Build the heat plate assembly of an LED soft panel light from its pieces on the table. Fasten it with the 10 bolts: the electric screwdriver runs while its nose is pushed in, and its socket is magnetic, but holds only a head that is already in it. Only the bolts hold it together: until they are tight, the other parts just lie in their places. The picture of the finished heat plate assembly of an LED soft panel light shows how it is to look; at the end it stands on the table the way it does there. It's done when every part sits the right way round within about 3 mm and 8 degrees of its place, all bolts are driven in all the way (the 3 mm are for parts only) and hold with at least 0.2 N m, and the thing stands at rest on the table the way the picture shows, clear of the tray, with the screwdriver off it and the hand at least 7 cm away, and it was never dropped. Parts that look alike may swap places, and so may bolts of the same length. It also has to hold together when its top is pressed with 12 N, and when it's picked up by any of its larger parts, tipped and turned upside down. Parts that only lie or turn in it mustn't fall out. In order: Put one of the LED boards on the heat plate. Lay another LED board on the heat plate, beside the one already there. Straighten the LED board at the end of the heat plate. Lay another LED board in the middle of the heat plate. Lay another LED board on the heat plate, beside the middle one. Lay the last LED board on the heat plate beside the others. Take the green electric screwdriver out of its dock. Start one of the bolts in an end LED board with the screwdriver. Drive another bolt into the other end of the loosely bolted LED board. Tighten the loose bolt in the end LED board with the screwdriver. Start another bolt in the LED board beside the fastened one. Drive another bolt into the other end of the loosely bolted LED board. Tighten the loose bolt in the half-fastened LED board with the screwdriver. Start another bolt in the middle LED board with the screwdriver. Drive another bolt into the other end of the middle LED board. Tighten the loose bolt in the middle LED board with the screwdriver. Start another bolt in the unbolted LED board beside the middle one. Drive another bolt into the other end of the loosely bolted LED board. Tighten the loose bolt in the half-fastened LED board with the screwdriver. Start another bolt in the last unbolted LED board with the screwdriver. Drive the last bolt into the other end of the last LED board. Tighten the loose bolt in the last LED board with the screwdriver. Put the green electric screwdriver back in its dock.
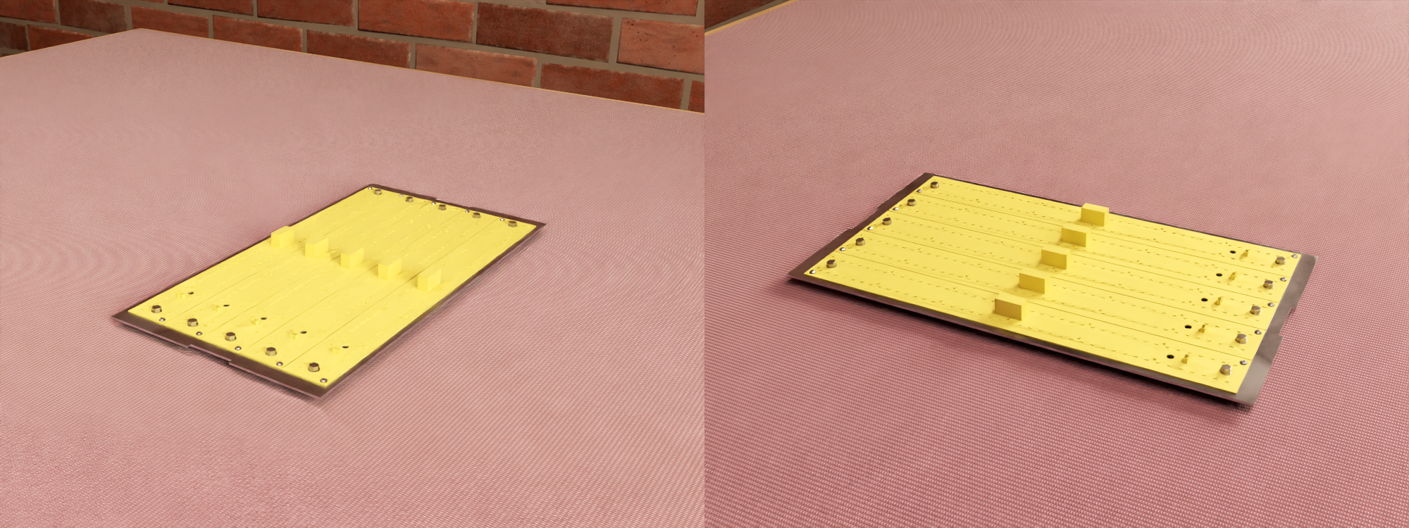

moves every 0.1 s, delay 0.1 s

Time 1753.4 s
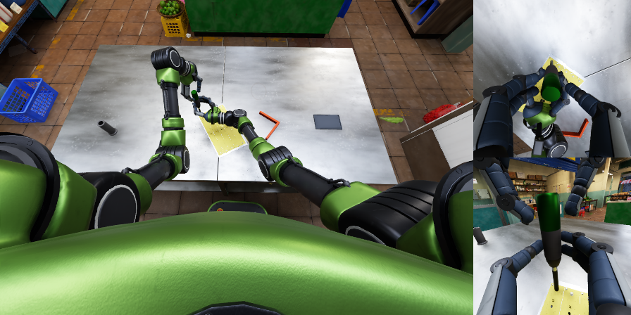C570 R450675389427500568568500573023t500480645i512520646m488520646e534637293 L449661391500600500554500584041t500529645i512472646m488472646e443641298

hold
hold
hold
hold
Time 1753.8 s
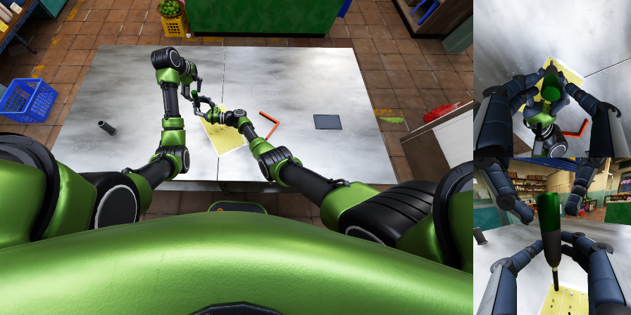C570 R450675389427500568568500573023t500480645i512520646m488520646e534637293 L449661391500600500554500584041t500529645i512472646m488472646e443641298

hold
hold
hold
hold
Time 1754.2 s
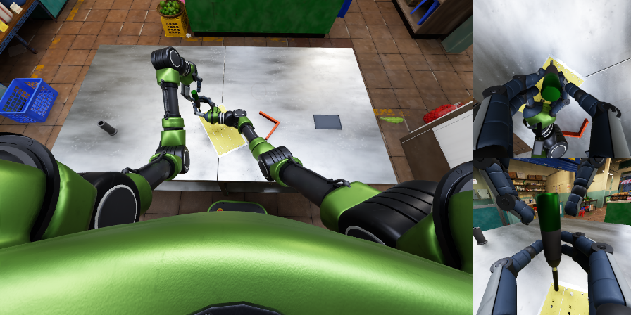C570 R450675389427500568568500573023t500480645i512520646m488520646e534637293 L449661391500600500554500584041t500529645i512472646m488472646e443641298

L501498499t500504500i500496500m500496500
L500490499t500505500i500495500m500495500
R500500498 L499479498501500500500m500496500
R496500494505500495500i500481492 L499464498503500500500
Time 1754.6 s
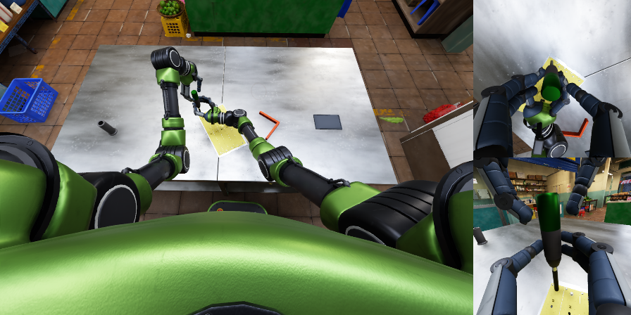C570 R450675389427500568568500573023t500480645i512520646m488520646e534637293 L449660391500600500554500584046t500532645i512469646m488469646e443641298

R490501488511500490500 L499453498506500500500
R486502483515500486500 L500449498509500501500
R485503481517500484500 L500451498511500501500
R485505480517500484500 L501459499510500501500
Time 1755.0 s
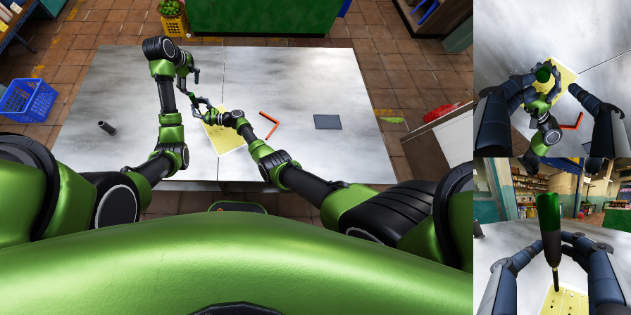C570 R448675387426500568567491573023t500480645i512520646m488520646e534639289 L449649391500600504554497584050t500534645i512467646m488467646e443639300

R485506481517500484500 L501468500509500500500
R489504485512500488500 L501480500
R494501490507500493500 L501490500503500500500
R497497493
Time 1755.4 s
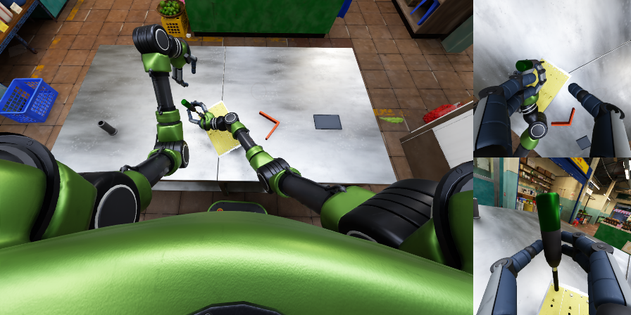C570 R442677381427500568563462568023t500480645i512520646m488520646e533643283 L448635391499599517554486583050t500534645i512467646m488467646e443638302

R497493494
R497492495
Ri500481493
hold
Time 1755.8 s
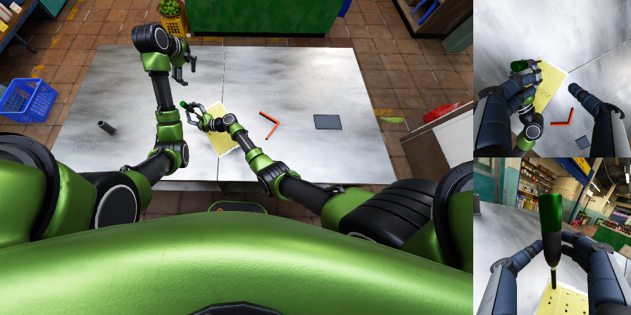C570 R441676379426501568562460567023t500480645i512520646m488519646e534644281 L449634391499598517554486583050t500534645i512467646m488467646e443638302

L501499498
hold
hold
hold
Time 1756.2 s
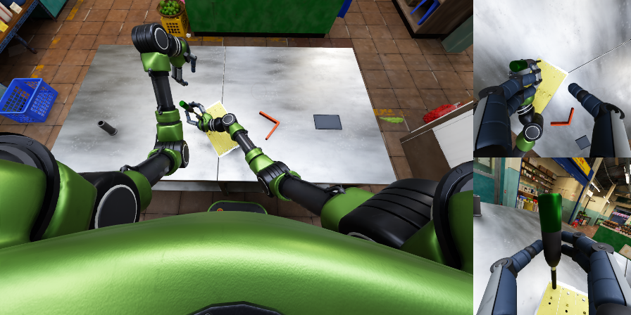C570 R441675379426500568562460568023t500480645i512520646m488519646e534644281 L449634391499598517554486583050t500534645i512467646m488467646e443638302

hold
hold
hold
hold
